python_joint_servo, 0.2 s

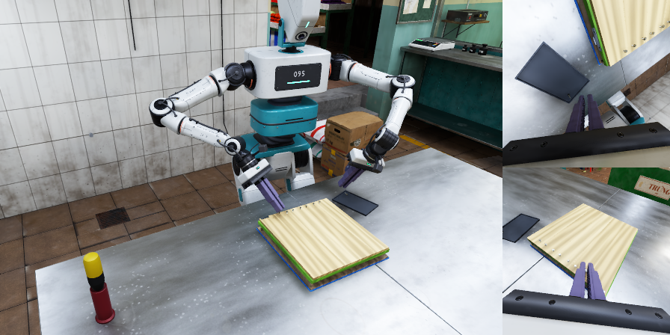R joints 29 73 -55 121 48 -34 22, 480 -230 839, 59 40 -70, 56 -83 0, 6. L joints 87 24 -109 76 -58 78 27, 412 79 829, -45 -23 -87, -20 -92 35, 8. Torso joints 356. Base. Camera 1407 -735 1555, -81 35 -47, 39 92 2
right.servo_j([0.514, 1.266, -0.966, 2.120, 0.836, -0.598, 0.383])
right.gripper.move(0.006)
left.servo_j([1.510, 0.419, -1.896, 1.331, -1.010, 1.353, 0.472])
left.gripper.move(0.008)
torso.move(0.356)
base.move(0.000, 0.000, 0.000)

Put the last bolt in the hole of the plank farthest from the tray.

right.servo_j([0.509, 1.263, -0.962, 2.125, 0.817, -0.605, 0.403])
right.gripper.move(0.005)
left.servo_j([1.530, 0.367, -1.961, 1.289, -0.995, 1.424, 0.683])
left.gripper.move(0.009)
